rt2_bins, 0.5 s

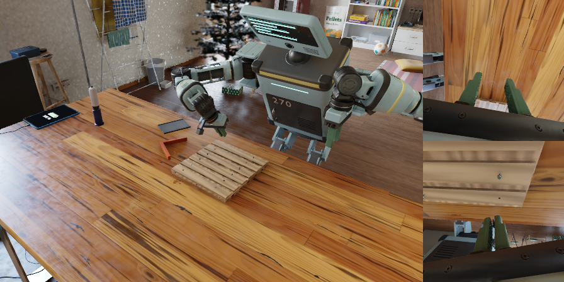R 369 -202 89, -51 14 -85, 11 -97 -23, 6. L 432 279 267, -1 0 -100, 100 -4 -1, 41. Base. Camera 1392 498 818, -68 -51 -53, -60 80 1

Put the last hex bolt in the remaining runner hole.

0 132 124 119 79 114 109 255 128 128 128 128 128 128 159 128 128 128
